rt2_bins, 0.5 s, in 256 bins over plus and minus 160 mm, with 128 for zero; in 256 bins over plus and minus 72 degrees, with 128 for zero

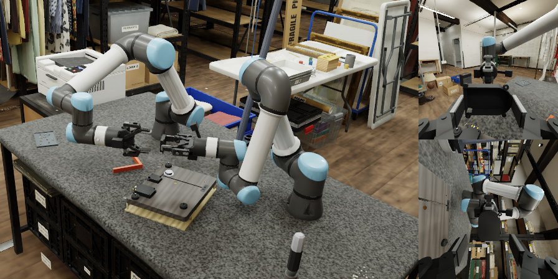R 495 -52 247, -64 77 0, -1 0 100, 70. L 444 6 247, 65 -76 -1, -76 -65 0, 74. Camera 1482 1122 1032, -67 -59 -44, -69 72 9

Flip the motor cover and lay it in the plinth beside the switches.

0 112 149 129 128 129 129 69 128 128 128 128 128 128 64
